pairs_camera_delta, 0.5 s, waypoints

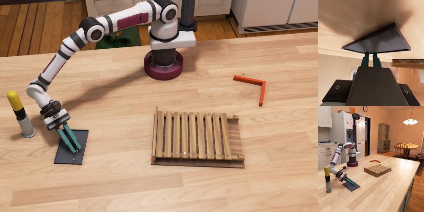R -291 147 1190, 54 84 1, 75 -49 45, 11. Camera 995, 0 -68 -74

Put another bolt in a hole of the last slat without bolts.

position x=+1 y=+1 z=+1 rotation rx=-0.1 ry=+0.2 rz=-0.2 grip=-7
